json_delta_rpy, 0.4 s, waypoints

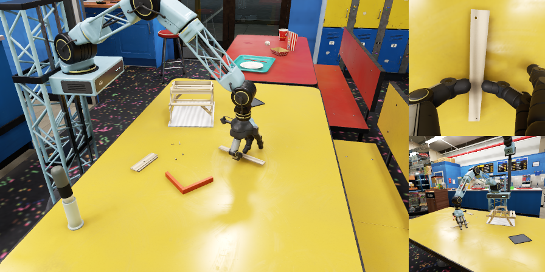R 823 -216 17, 3 5 -100, 50 86 6, 18, tips 0 -23 158, 30 101 173, 0 18 160, -30 100 173. Base. Camera 826 -1326 729, -12 86 -49, 99 14 -1

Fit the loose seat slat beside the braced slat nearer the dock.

{"arm": {"position": {"x": -6.9, "y": 49.5, "z": 40.0}, "rotation": {"roll": -0.1, "pitch": 0.2, "yaw": 0.3}, "grip": 0.02, "thumb": {"thumb_x": 0.0, "thumb_y": 2.0, "thumb_z": -1.3}, "index": {"index_x": 0.0, "index_y": 0.0, "index_z": -0.2}, "middle": {"middle_x": 0.0, "middle_y": -4.8, "middle_z": -1.8}, "ring": {"ring_x": 0.0, "ring_y": 0.2, "ring_z": 0.0}}, "base": {"forward": -0.3, "left": 0.1, "turn_left": 0.0}}
